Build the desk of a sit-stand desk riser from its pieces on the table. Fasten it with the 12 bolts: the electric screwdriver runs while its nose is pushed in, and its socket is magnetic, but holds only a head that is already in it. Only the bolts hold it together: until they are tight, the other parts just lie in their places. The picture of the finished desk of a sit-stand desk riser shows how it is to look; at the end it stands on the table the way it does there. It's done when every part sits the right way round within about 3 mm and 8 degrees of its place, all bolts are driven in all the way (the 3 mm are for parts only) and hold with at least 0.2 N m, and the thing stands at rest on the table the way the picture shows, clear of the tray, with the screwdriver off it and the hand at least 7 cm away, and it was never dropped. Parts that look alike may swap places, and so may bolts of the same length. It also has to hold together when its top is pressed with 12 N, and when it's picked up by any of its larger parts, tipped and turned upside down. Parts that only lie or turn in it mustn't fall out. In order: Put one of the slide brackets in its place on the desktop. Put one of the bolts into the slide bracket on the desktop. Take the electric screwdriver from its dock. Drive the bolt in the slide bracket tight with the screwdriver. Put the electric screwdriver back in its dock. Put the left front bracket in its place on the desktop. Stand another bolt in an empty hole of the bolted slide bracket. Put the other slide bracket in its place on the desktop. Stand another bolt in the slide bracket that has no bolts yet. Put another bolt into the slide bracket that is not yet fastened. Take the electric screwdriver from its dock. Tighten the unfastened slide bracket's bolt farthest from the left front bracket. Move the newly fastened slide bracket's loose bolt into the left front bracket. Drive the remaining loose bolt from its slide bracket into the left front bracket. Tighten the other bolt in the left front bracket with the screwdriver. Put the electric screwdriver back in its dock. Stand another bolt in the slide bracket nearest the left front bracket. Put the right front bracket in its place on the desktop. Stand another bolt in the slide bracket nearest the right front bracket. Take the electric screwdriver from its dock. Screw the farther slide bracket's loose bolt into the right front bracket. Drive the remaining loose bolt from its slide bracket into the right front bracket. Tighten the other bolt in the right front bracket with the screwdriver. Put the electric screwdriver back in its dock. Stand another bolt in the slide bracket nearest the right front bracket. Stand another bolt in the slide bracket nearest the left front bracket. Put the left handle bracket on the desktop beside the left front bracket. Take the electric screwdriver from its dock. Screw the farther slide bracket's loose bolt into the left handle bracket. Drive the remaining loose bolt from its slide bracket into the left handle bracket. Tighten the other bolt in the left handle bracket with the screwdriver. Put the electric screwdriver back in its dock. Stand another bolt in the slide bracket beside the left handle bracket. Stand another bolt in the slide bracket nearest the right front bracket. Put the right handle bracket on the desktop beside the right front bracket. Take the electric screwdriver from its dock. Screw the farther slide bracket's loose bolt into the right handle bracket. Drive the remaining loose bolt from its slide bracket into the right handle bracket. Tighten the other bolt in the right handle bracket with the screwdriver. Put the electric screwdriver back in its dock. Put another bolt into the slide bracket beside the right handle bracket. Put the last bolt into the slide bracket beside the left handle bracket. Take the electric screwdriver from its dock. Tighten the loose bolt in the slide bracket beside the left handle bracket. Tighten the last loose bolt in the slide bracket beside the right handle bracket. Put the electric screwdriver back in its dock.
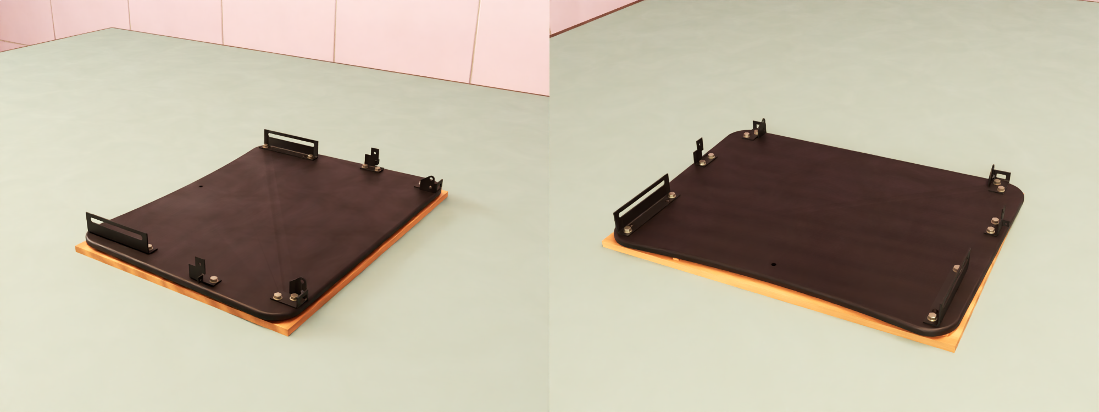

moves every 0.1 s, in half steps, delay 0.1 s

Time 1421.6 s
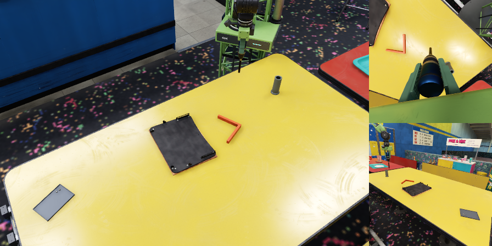C548 R561729568500600500516500599036e572580645

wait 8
R497498493500498500500
R489500481500496500500
R478504459498494501500
R468508438498490501500
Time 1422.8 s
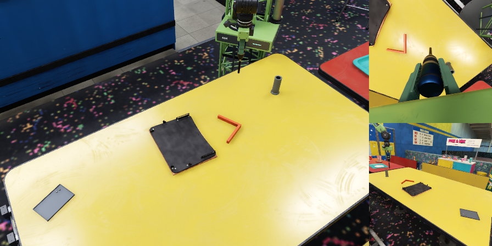C548 R560729566500600500514500599036e571581644

R461514423498486501500
R458518416498486501500
R459520415498486501500
R459520413498486501500
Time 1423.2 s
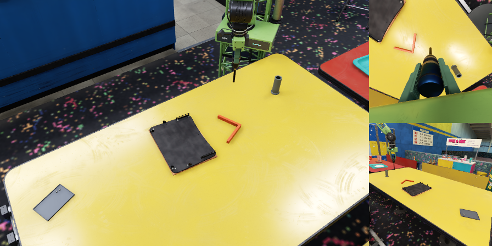C548 R552732550499600499506501600036e566586631

R459518413498484501500
R459518415498484501500
R461520414498486501500
R459524415498486501500
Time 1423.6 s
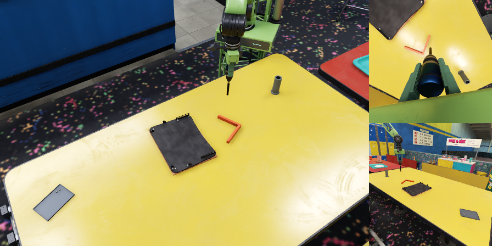C548 R543736532499600498494502600036e561595616

R458526416498486501500
R456528417498486501500
R458528418500484500500
R460528417500484500500
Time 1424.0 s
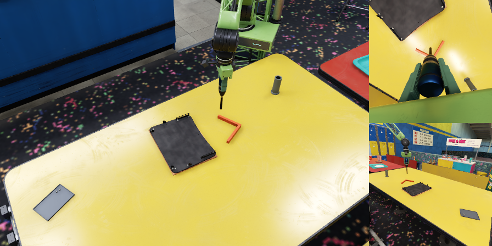C548 R533742514499600498484502599036e555605601

R460530417500486500500
R459530420501486502500
R458530422499486503500
R459532420498486501500
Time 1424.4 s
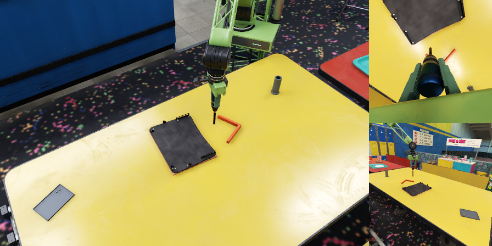C548 R524749496500600499472501596036e549618587

R458534418500486500500
R458534416500486500500
R460532421500486500500
R464528433500488500500
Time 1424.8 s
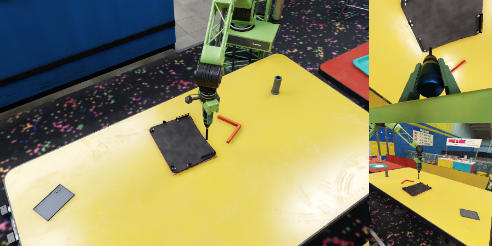C548 R515756478500600499462500593036e543634574

R474526450500492500500
R484524472
R494518487498498501500
R497506495
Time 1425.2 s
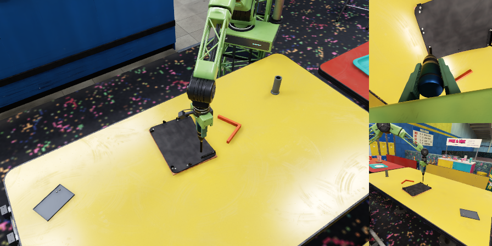C548 R509762467500600500457500590036e539646565

hold
hold
hold
hold
hold
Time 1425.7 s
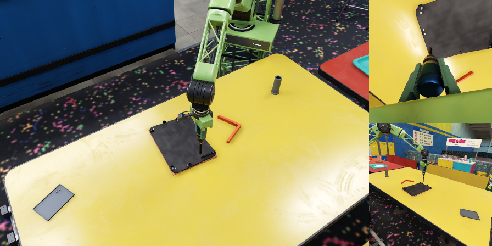C548 R509763467500600499456500590036e538647565

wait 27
R501500502
R504506503
R506510504
R507512505
R505512506
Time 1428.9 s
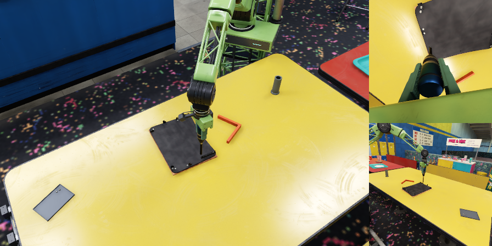C548 R510765467500600499456501590036e539647565

R502512504
R500514500
R502514499
R502512499
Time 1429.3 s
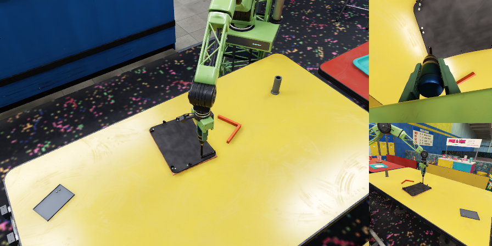C548 R510768468500600499456500590036e539648564

R500506500
hold
R500498500
hold
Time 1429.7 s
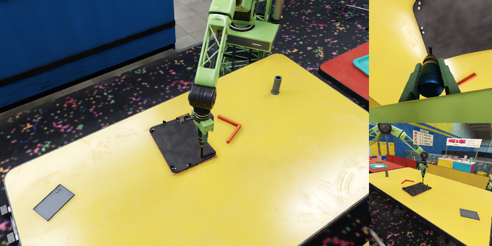C548 R510770467500600499456501590036e539649563

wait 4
R498498501
hold
hold
R502498499
hold
R502500499
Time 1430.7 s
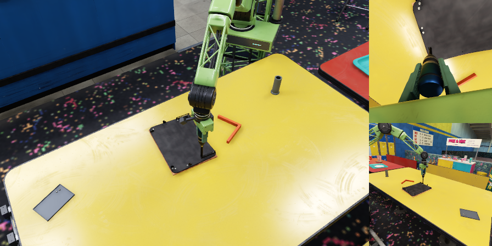C548 R510770467500600499456500590036e539649563

R501500502
hold
R498500501
hold
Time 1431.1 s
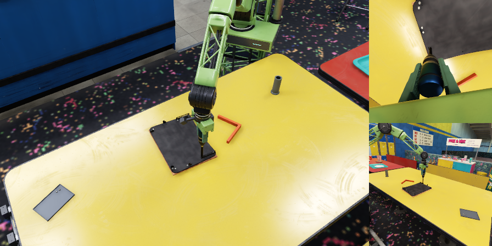C548 R510770468500600499456501590036e539649563

hold
hold
R502498499
hold
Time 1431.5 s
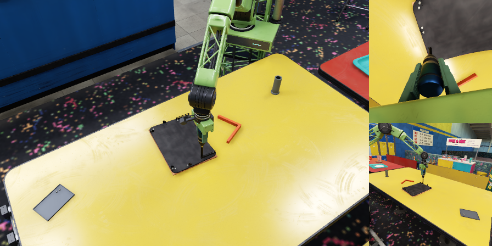C548 R510771467500600499456501590036e539649563

hold
hold
hold
R498498501
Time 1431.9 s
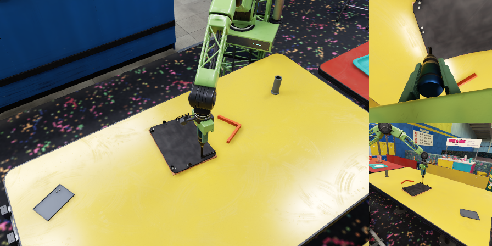C548 R511770467500600499456500590036e539649563

hold
R500498500
hold
hold
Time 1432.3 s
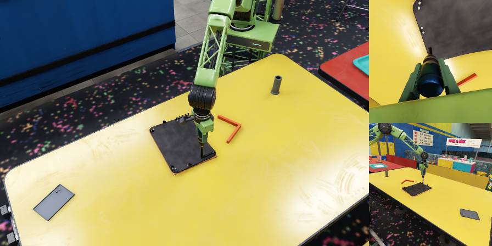C548 R510770467500600499456501590036e539649563

hold
hold
hold
hold
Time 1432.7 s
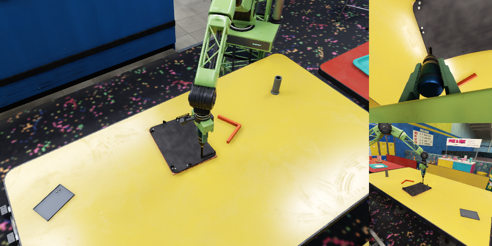C548 R510771467500600499456500590036e539649563

hold
hold
hold
hold
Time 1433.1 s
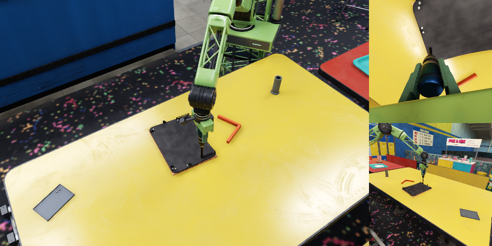C548 R510771467500600499456500590036e539649563

R500498500500494500500
R500498500500478500500
R500498500500466500500
R500498500500462500500
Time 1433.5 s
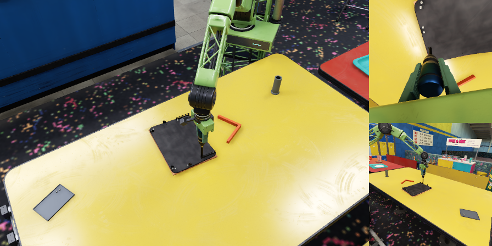C548 R510771467500600499450500586036e539649563

R500498500500462500500
R500498500500462500500
R500498500500462500500
R500498500500462500500
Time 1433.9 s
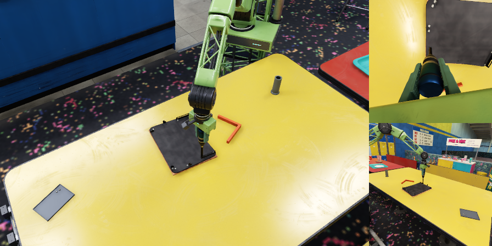C548 R510771467500600499427501568036e539649563

R500498500500462500500
R500498500500462500500
R501494502500468500500
R501486502500484500500
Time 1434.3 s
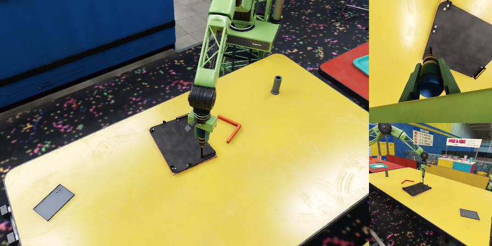C548 R510771467500600499411501545036e539649563

R503478501
R502474499
R500472496
R497470495
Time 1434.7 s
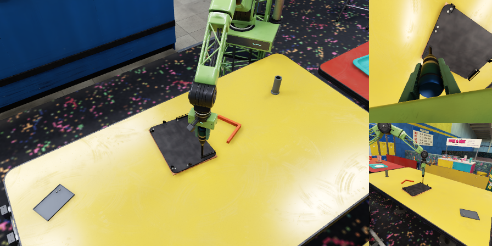C548 R510767468500600499408501538036e539647564

R497476495
hold
R499496498
hold
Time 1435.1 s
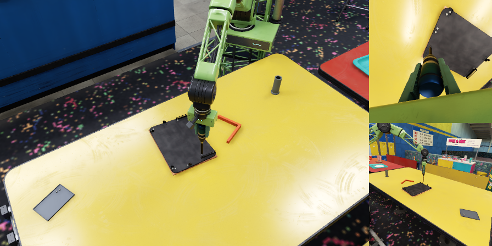C548 R510763467500600499408501538036e539646565

hold
hold
hold
hold
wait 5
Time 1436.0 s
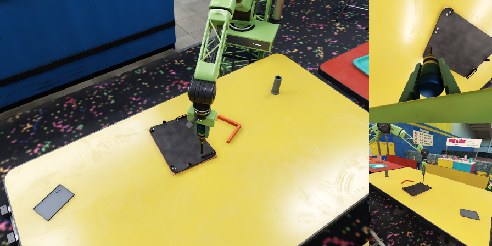C548 R510763467500600499408501538036e539646565

hold
hold
hold
hold
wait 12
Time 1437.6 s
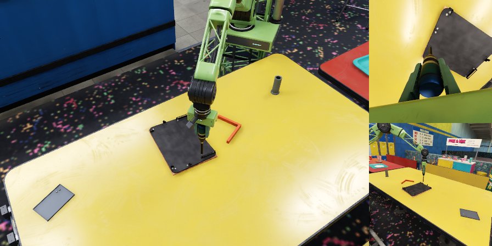C548 R510763467500600499408501538036e539646565

hold
hold
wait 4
R493492508500502500500
R484486519500506500500
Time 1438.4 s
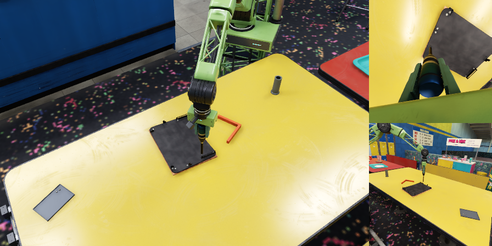C548 R510763467500600499408501538036e539646565

R472478534498512501500
R459476548498518501500
R450474562498522501500
R446474568498526501500
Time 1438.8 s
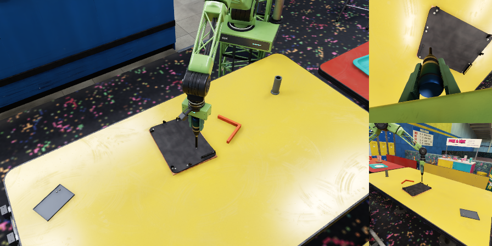C548 R503758475500600498412501548036e536640570

R442478570498528501500
R439482571498528501500
R437488572499528498500
R437492572500528500500
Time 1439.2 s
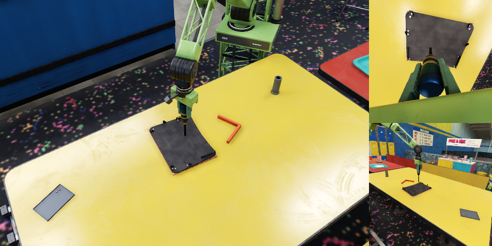C548 R490755490499600496424501565036e530631581

R436498570500526500500
R439506571502526499500
R439514571504528498500
R442516568504528498500
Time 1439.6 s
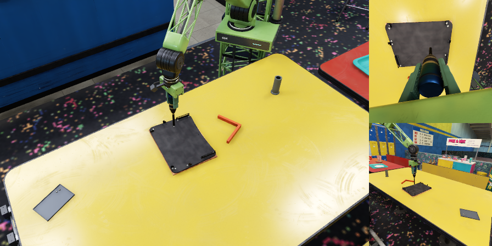C548 R477756506499600497439501579036e522625589

R448518563502524499500
R457520554502520499500
R472522538502514499500
R482522522502508499500
